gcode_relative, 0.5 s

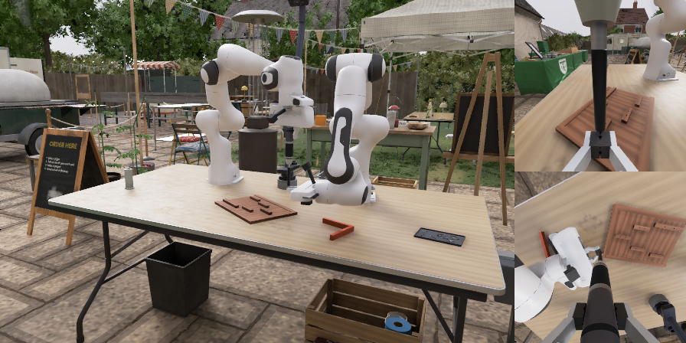R 449 190 331, 0 0 -100, -37 -93 0, 30. L 450 199 121, 0 -100 -4, -100 0 -1, 1. Camera 1811 738 511, -87 -44 -21, -45 89 0

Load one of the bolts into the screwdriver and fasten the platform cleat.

T1 G91 G1 X0.0 Y0.0 Z-1.0 A0.0 B0.0 C0.0 S0.0
T2 G91 G1 X0.0 Y0.1 Z-0.5 A0.0 B0.0 C0.0 S15.7
